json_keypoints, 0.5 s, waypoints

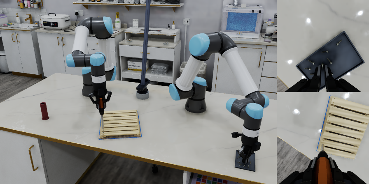R 570 -54 197, 1 2 -100, -62 78 1, 31. L 586 755 29, 1 0 -100, -80 60 0, 8. Camera 1807 642 905, -85 -32 -41, -34 94 -2
{"right": {"points": [568.7, -55.5, 316.5, 585.5, -73.5, 196.4, 554.1, -33.7, 196.7]}, "left": {"points": [585.3, 755.6, 149.4, 574.8, 763.9, 29.4, 597.2, 747.1, 29.5]}}

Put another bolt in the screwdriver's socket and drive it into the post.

{"right": {"points": [568.2, -55.2, 311.5, 581.9, -69.7, 191.4, 556.2, -37.3, 191.7]}, "left": {"points": [583.9, 756.8, 147.6, 573.0, 765.4, 27.5, 596.2, 748.0, 27.7]}}
